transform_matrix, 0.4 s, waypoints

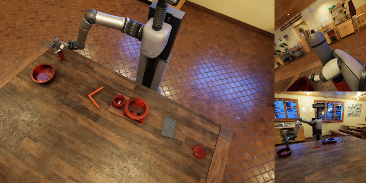R 383 -658 146, 92 -34 -21, -35 -94 0, 56, tips 13 5 105, 17 74 105, 3 74 105, -11 75 102. Base. Camera 975 259 1168, -50 -17 -85, -47 88 10
matrix: 0.192 -0.349 0.917 0.383 -0.073 -0.937 -0.342 -0.658 0.979 -0.001 -0.206 0.146; gripper: 0.056; thumb: 0.013 0.005 0.105; index: 0.017 0.074 0.105; middle: 0.003 0.074 0.105; ring: -0.011 0.075 0.102
base: 0.000 0.000 0.000

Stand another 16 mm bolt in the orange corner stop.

matrix: 0.192 -0.349 0.917 0.381 -0.073 -0.937 -0.341 -0.657 0.979 -0.001 -0.206 0.146; gripper: 0.070; thumb: 0.013 -0.002 0.104; index: 0.017 0.081 0.105; middle: 0.003 0.081 0.105; ring: -0.011 0.081 0.102
base: 0.000 -0.001 0.000
